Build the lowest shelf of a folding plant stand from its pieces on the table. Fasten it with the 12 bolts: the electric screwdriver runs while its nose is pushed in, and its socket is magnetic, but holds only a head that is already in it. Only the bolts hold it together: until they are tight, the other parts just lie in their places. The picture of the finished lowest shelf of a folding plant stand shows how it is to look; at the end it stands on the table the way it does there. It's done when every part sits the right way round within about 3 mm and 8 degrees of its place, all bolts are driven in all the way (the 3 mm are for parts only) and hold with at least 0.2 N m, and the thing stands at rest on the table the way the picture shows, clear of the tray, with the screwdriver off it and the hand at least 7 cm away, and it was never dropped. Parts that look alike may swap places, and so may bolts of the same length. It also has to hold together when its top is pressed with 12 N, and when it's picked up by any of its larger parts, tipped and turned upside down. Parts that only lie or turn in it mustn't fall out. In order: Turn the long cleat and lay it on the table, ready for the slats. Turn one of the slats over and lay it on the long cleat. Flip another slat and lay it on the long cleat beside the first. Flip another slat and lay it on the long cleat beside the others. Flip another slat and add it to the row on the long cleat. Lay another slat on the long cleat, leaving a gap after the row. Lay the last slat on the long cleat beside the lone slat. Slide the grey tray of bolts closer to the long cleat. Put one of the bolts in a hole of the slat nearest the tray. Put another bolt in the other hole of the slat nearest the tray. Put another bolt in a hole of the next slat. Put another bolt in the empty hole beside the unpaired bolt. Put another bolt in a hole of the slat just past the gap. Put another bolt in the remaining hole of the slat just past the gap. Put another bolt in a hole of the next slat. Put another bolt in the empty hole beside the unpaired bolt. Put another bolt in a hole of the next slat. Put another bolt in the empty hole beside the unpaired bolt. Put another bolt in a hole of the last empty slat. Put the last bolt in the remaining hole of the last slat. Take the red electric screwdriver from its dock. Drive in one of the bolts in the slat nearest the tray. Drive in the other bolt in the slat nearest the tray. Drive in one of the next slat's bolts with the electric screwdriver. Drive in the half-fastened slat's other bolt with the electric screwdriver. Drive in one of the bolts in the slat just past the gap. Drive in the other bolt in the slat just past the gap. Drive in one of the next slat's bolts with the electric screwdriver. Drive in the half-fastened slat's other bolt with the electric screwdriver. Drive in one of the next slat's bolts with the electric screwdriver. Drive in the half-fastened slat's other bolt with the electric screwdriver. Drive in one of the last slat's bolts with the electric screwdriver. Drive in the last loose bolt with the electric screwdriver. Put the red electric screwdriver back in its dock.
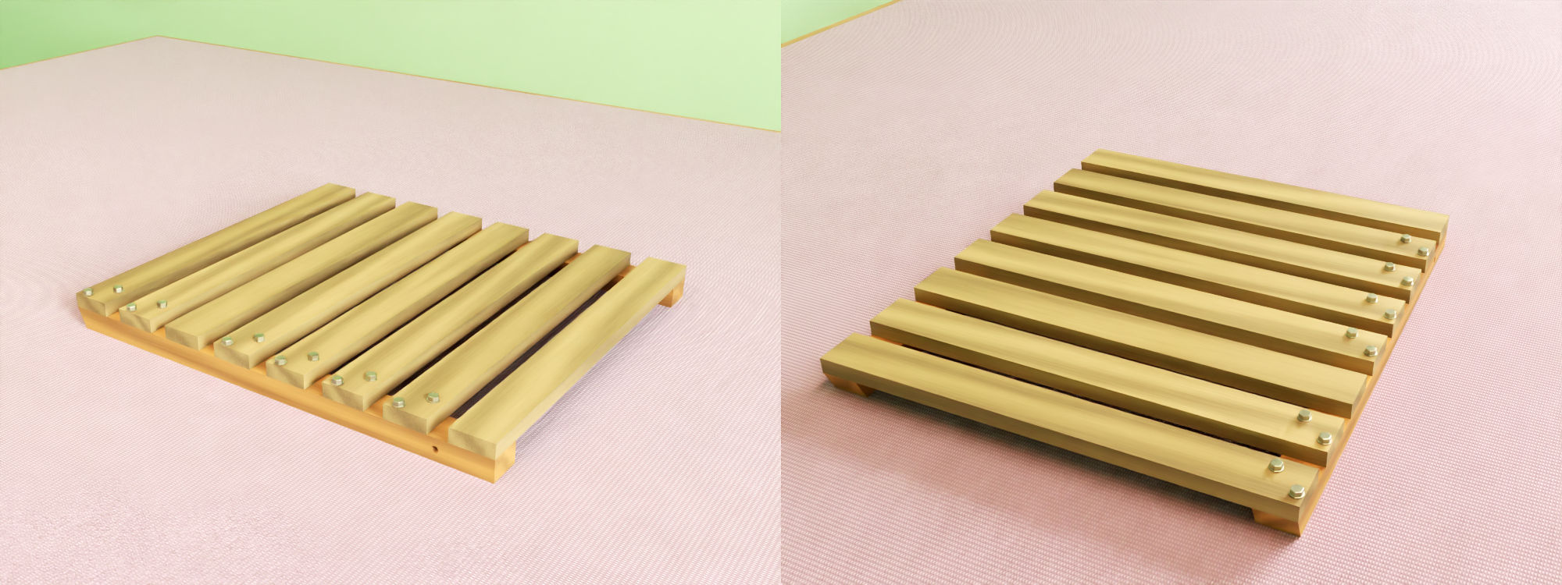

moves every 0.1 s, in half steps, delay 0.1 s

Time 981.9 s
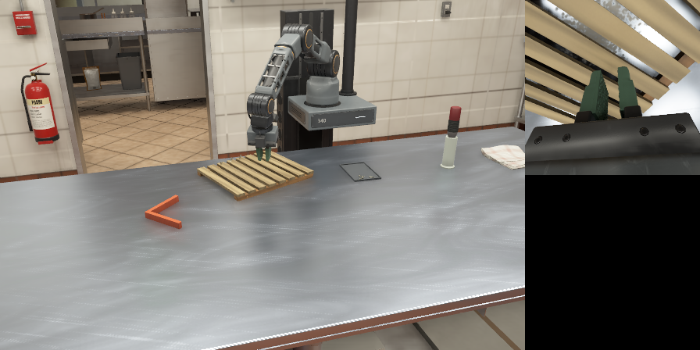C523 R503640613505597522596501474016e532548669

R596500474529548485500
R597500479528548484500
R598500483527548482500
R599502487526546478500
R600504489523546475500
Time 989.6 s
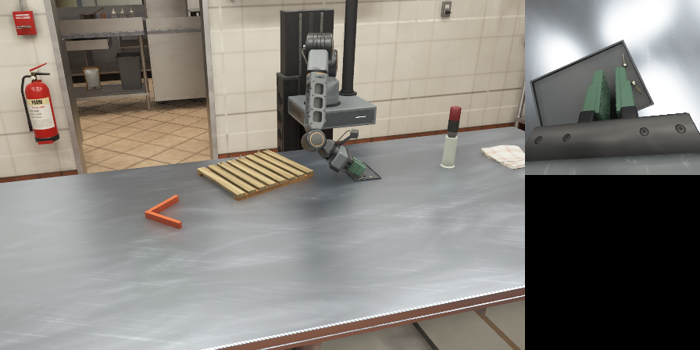C523 R584651610584553493492500400011e551554660

R490488497500488500500
R477492500500492500500
R462496499500496500500
R450498498
R452498499
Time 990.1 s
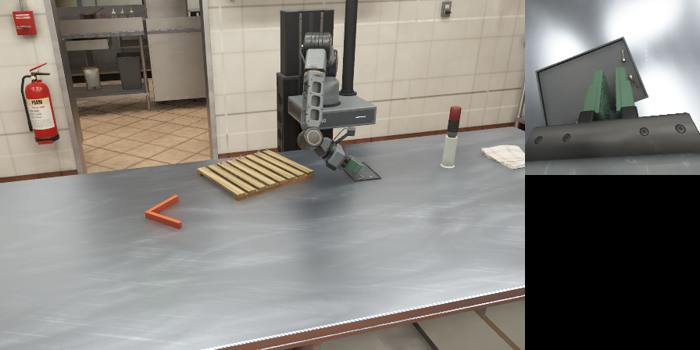C523 R580649609584553499499500400011e548555660

R461496502
R477496503
hold
hold
R500500500
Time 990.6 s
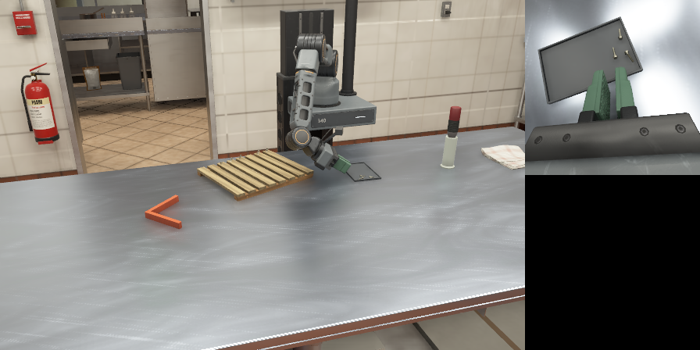C523 R571648609585553499499500400011e544555661

hold
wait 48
R512502499500496500500
R528502497500492500500
R545502496500490500500
R552502498500488500500
